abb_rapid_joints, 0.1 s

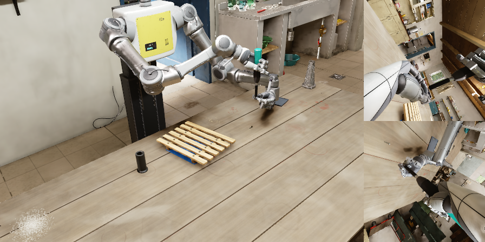R joints 64 15 -53 92 30 -55 -69, 755 163 331, 95 18 -25, -28 84 -47, 0, tips 25 83 120, 25 77 90, 6 49 77, -12 46 76. L joints 27 17 8 68 114 -69 14, 692 163 176, -19 -94 28, -98 21 4, 0, tips 19 -47 121, 20 -56 123, 7 -49 68, -11 -47 60. Torso joints 747. Base. Camera 1603 -912 876, -71 50 -50, 61 79 -7
T_ROB_R: MoveAbsJ [63.5,14.6,-53.1,92.0,30.4,-54.7,-69.3], vmax, fine, tool0;
T_ROB_R: g_MoveTo 0.0;
T_ROB_R: Set_thumb [25.2,83.0,119.6];
T_ROB_R: Set_index [25.1,77.3,89.9];
T_ROB_R: Set_middle [5.6,48.6,77.3];
T_ROB_R: Set_ring [-12.4,45.8,76.3];
T_ROB_L: MoveAbsJ [26.9,17.4,8.1,68.2,113.5,-68.6,14.2], vmax, fine, tool0;
T_ROB_L: g_MoveTo 0.0;
T_ROB_L: Set_thumb [19.2,-47.0,121.1];
T_ROB_L: Set_index [20.2,-55.8,123.1];
T_ROB_L: Set_middle [7.2,-48.9,67.8];
T_ROB_L: Set_ring [-10.8,-47.1,59.8];
Set_torso [746.8];
Set_base [0.0,0.0,0.0];

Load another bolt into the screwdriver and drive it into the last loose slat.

T_ROB_R: MoveAbsJ [63.7,14.6,-53.0,92.1,30.8,-55.0,-69.3], vmax, fine, tool0;
T_ROB_R: Set_thumb [28.2,95.9,109.0];
T_ROB_R: Set_index [25.1,74.5,87.2];
T_ROB_R: Set_middle [5.9,48.7,73.8];
T_ROB_R: Set_ring [-12.5,46.5,73.1];
T_ROB_L: MoveAbsJ [26.8,17.3,8.1,68.2,113.5,-68.6,14.2], vmax, fine, tool0;
T_ROB_L: g_MoveTo 0.1;
T_ROB_L: Set_thumb [19.3,-53.1,118.2];
T_ROB_L: Set_index [21.3,-47.6,118.2];
T_ROB_L: Set_middle [7.2,-49.0,67.8];
T_ROB_L: Set_ring [-10.8,-47.2,59.7];
Set_base [0.0,-0.1,0.0];
